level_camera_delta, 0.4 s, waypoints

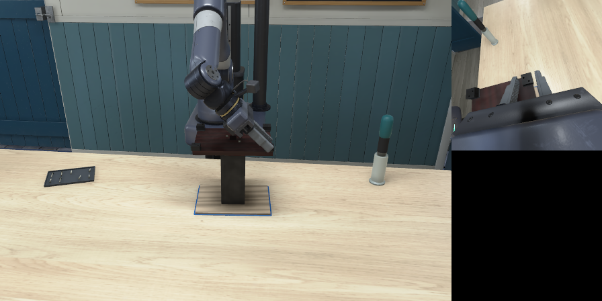R 101 437 960, 70 71 -3, -4 0 -100, 36. Base. Camera 649, 0 43 90, 100 1 0

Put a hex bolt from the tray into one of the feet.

R489474502501502502500 B500500500
